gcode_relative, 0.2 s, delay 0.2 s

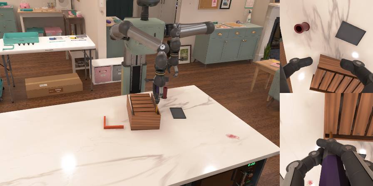R 672 -149 1006, 5 0 -100, -99 13 -4, 23, tips 0 -10 144, 23 -9 141, 0 31 146, -23 -9 141. L 416 90 1022, 0 0 -100, 100 1 0, 50, tips 0 35 130, 23 -100 131, 0 -33 132, -23 -102 129. Base. Camera 1864 -816 1729, -81 36 -46, 38 92 5

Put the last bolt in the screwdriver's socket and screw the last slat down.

T1 G91 G1 X0.0 Y-0.6 Z0.4 A0.0 B0.0 C0.0 S8.3
T2 G91 G1 X0.0 Y0.0 Z0.0 A0.0 B0.0 C0.0 S50.5
